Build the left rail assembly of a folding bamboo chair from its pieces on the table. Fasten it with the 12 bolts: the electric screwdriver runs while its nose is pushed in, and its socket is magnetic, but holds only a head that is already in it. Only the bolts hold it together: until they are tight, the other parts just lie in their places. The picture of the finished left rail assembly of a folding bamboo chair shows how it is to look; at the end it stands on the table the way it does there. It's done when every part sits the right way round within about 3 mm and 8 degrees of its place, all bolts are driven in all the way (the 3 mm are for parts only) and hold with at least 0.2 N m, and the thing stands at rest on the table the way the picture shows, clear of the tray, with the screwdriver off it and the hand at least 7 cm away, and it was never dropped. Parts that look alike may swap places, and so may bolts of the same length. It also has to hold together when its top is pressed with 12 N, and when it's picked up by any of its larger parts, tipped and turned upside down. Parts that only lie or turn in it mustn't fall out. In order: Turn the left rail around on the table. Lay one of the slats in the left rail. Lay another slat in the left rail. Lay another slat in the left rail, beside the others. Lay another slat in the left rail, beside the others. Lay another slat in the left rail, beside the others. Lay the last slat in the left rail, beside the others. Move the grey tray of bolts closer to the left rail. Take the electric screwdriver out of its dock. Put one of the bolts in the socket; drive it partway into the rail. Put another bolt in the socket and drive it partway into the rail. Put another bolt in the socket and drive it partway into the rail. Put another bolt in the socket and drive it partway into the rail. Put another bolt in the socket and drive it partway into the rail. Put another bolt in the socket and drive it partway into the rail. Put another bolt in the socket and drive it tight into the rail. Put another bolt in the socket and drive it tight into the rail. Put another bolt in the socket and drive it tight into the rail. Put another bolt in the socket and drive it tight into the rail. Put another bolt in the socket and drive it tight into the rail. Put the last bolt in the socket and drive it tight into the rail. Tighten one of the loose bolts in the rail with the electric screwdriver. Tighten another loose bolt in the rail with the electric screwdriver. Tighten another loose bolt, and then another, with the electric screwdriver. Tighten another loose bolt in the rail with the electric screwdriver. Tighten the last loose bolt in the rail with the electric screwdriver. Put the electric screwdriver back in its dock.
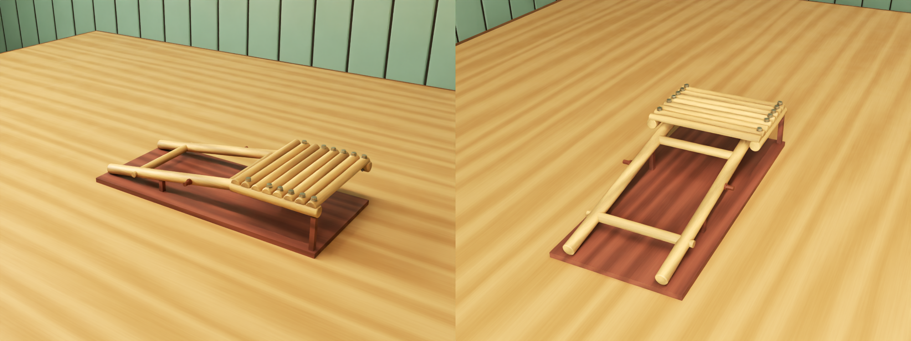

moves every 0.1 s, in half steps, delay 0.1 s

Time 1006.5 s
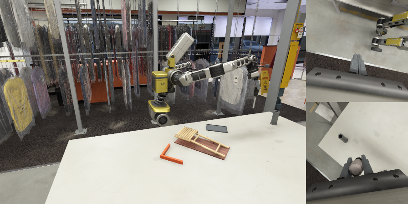C520 R690584540536592484458501409028e605548522 L608616718509594467404500473000e537586754

R486500474500504500500 L514498488 B519500500
R494502486 L510502494500502500500 B533500500
R502502498500502502500 L508504498 B545500501
B553500501
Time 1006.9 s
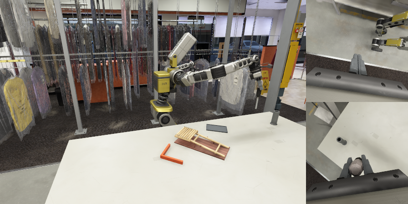C520 R695584537536592483456501410028e609550521 L619616717509594467403501476000e549588755

B557500501
R498500498 L502500498 B556500500
R498498498 B549500500
L498500500 B539500500
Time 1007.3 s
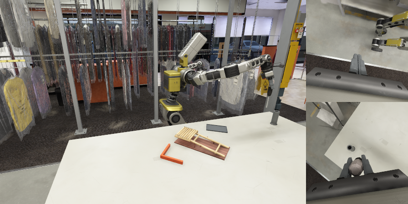C520 R719584543535592483455501411028e634550527 L643616723509594467403500476000e573588761

B526500500
B512500500
hold
hold
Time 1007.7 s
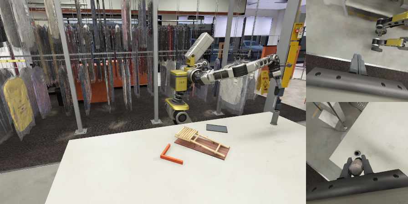C520 R732584546535592483455501411028e646550530 L655616726508594467403500476000e585588764

hold
hold
hold
hold
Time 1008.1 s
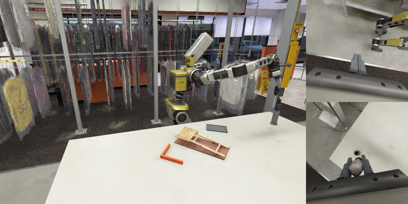C520 R731584545535592483455501411028e645550529 L655616726509594467403500476000e584588764

hold
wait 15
R506502500
R516508498
R526520498
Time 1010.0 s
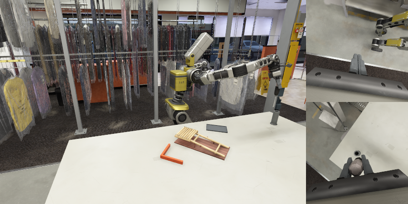C520 R732585545536592483455501411028e646550530 L655616726509594467403500476000e585588764

R532532500
R530544500
R526554500
R516560500
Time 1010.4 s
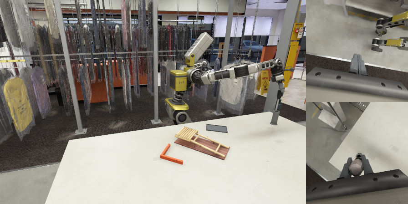C520 R738593545535592483455501411028e650551533 L655616726509594467403500476000e584588764

R506560502
R500556500e500514494
R498552500
R498544500
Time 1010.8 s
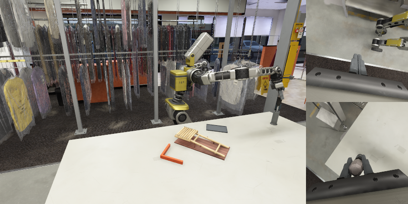C520 R740607545536592483455501411028e652556533 L655616726509594467403500476000e584588764

R498534502
R498522502
R498514500
R500506500
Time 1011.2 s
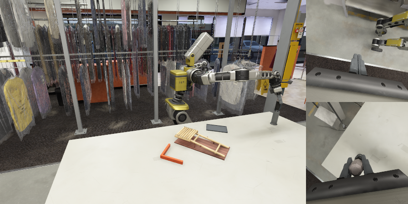C520 R740614545536592483455501411028e652559532 L655616726509594467403500476000e584588764

hold
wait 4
R500500500
R500504500
R498506500
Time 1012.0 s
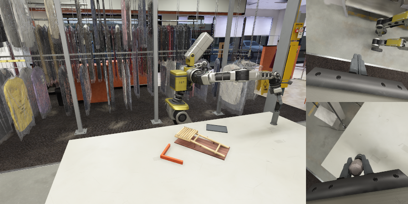C520 R740615545535592483455501411028e652559532 L655616726509594467403500476000e584588764

R498508500
R500510500
R500508500
R500506500
